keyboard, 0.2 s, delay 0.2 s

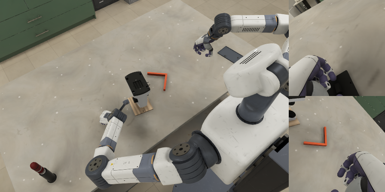R 259 871 864, 19 97 -18, -70 26 66, 15, tips 17 26 106, 17 68 108, 6 43 74, -10 40 66, -22 39 59. L -261 1159 652, 5 99 11, 86 1 -51, 17, tips 17 -24 107, 17 -69 108, 7 -44 74, -10 -40 66, -21 -39 59. Base. Camera 1165, -5 81 58, 100 6 0

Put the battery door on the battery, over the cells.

L> x1 thumb 0 -1 0 index 0 2 0
